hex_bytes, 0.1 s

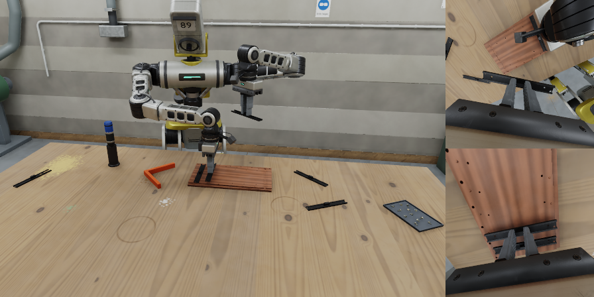R -43 587 1137, 0 100 0, -13 0 -99, 17. L 90 368 1180, 0 100 0, -65 0 76, 17. Base. Camera 623, 0 40 91, 100 -1 0

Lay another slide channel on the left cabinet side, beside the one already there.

80680580E800800800FFF800800800800800800FFF800800800
